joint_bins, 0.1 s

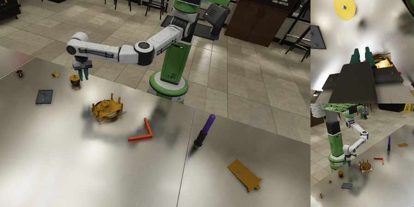R joints 13 82 90 68 -82 -89 53, 708 -441 123, 1 2 -100, -72 70 1, 20. Torso joints 377. Base. Camera 1513 88 846, -73 -8 -68, -26 95 17

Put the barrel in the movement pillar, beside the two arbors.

140 127 125 117 127 128 143 53 128 128 128 128
